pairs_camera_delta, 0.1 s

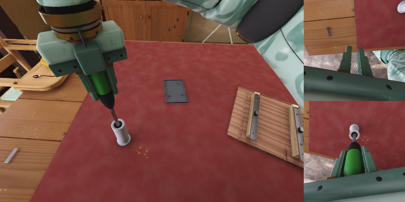R -101 -22 278, 0 64 77, 90 -34 28, 30. L -331 16 237, 0 64 77, 93 29 -24, 13. Base. Head -8 50. Camera 1208, 0 -64 -77

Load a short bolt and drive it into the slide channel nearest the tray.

R: position x=+1 y=-16 z=-20 rotation rx=+0.1 ry=+0.0 rz=+0.0 grip=-10 | L: position x=+0 y=+0 z=+0 | head pan=+0.1 tilt=+0.0
